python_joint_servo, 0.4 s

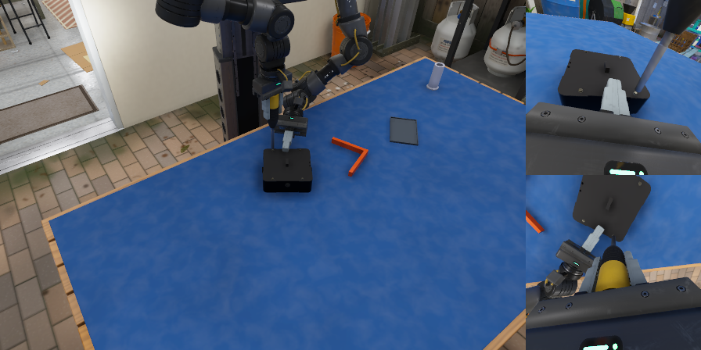R joints 91 7 -111 108 -70 -6 -10, 427 -61 203, 0 0 -100, 34 -94 0, 36. L joints 25 15 -107 81 60 -18 -143, 440 -20 63, 83 -51 -20, -52 -85 1, 0. Torso joints 852. Base. Camera 1326 -392 873, -68 22 -70, 33 94 -2
right.servo_j([1.580, 0.127, -1.931, 1.884, -1.223, -0.104, -0.182])
right.gripper.move(0.036)
left.servo_j([0.435, 0.262, -1.862, 1.421, 1.055, -0.321, -2.504])
left.gripper.move(0.000)
torso.move(0.852)
base.move(0.000, 0.000, 0.000)

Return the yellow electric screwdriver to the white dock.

right.servo_j([1.581, 0.130, -1.929, 1.880, -1.223, -0.098, -0.187])
right.gripper.move(0.000)
left.servo_j([0.436, 0.265, -1.863, 1.417, 1.030, -0.344, -2.496])
